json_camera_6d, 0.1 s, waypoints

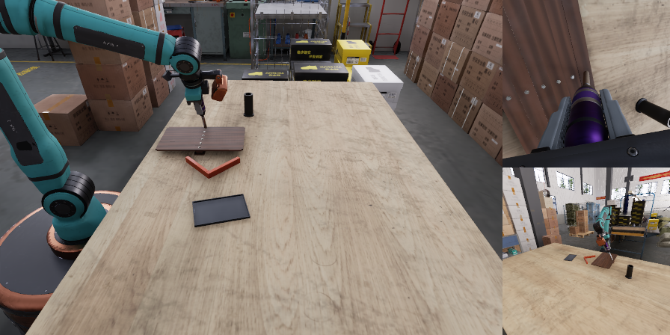R -183 -216 1061, 2 48 88, -1 -88 48, 33. Base. Camera 572, -1 -82 -58
{"arm": {"position": [-0.183, -0.216, 1.061], "rotation": [-1.000, 0.024, 0.015, -0.013, -0.877, 0.480], "gripper": 0.033}, "base": [0.000, 0.000, 0.000]}

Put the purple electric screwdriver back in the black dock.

{"arm": {"position": [-0.172, -0.241, 1.056], "rotation": [-1.000, 0.023, 0.015, -0.013, -0.878, 0.479], "gripper": 0.000}, "base": [0.001, -0.001, 0.000]}
